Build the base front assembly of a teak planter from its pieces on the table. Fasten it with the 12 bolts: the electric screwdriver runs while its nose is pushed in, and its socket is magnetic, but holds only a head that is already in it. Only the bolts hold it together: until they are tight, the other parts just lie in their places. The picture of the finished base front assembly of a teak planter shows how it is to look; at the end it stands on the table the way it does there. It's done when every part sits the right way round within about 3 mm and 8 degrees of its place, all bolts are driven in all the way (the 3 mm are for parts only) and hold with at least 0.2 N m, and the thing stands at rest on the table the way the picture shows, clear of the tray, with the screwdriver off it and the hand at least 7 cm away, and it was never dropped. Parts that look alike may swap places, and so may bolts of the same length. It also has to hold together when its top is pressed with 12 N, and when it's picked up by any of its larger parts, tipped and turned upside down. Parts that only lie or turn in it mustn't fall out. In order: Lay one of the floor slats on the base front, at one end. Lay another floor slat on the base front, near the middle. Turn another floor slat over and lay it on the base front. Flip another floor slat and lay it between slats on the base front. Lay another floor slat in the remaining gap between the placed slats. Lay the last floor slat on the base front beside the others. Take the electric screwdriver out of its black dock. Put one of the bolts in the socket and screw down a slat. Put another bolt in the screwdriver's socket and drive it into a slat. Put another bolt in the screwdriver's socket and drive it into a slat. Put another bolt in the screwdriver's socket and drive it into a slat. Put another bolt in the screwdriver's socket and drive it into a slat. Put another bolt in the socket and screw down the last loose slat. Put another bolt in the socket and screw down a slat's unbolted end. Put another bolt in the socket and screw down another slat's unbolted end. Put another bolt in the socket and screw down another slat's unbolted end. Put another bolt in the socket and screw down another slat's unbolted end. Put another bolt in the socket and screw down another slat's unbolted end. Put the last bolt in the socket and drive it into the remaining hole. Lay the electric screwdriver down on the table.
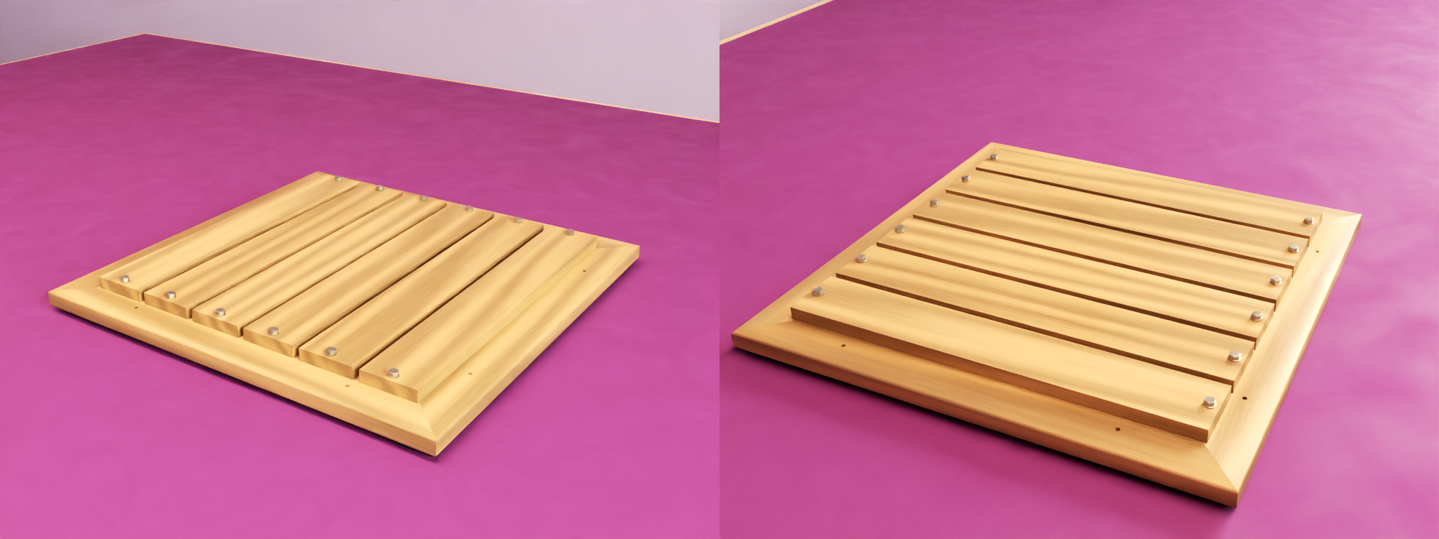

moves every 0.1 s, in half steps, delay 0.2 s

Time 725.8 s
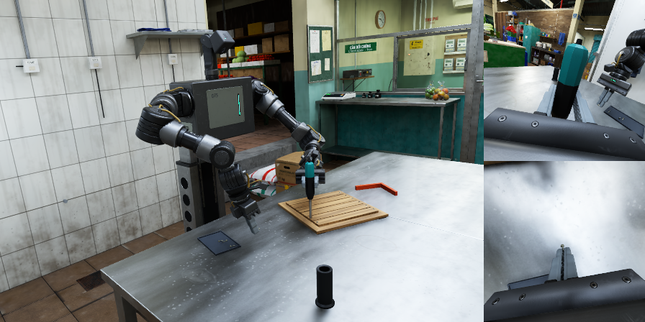C514 R508631531533593515547497412002e431538531 L554603557481500402402500519032e580592686

R614496523514508471500
R615498525514508471500
R616496525514510471500
R615498525514510471500
R601502523513508473500
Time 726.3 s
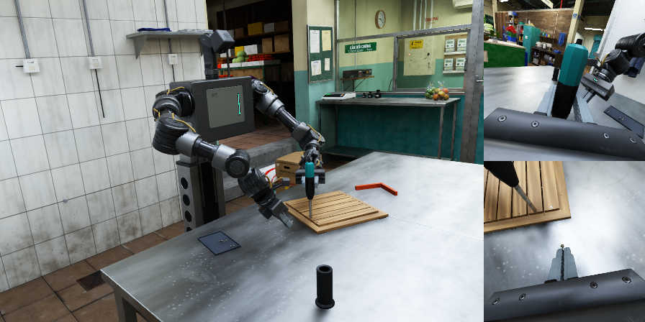C514 R538630538557579523539498408002e443549535 L554603557481500402402500519032e580592686

R583510516510508478500
R553520509505506484500
R526532502
R506536498
R499530498
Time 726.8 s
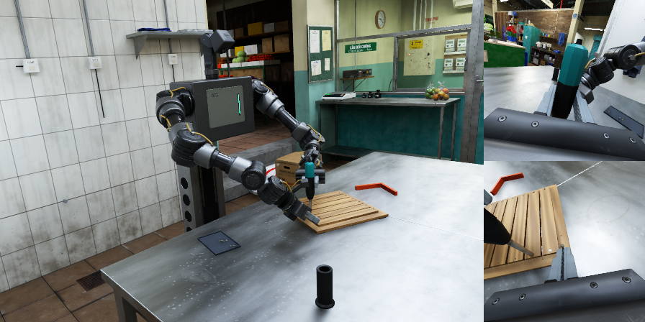C514 R558632542572564525533500406002e453560541 L554603557481499402402500519032e580592686

R500518500
hold
hold
hold
hold
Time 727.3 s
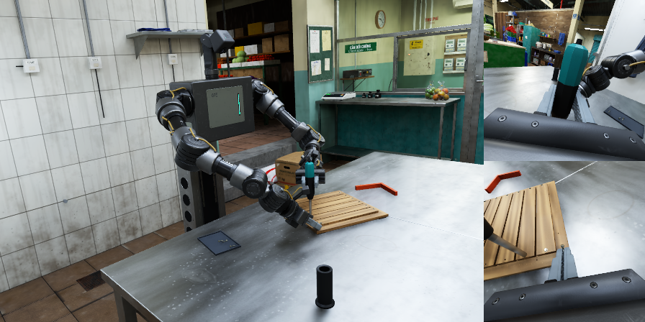C514 R558637542573564525533499406002e454562542 L554603557481499402402500519032e580592686

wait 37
L499510498
L500504500
L500496500
L500492500
L500488500
L498480501
R500498500 L499470503
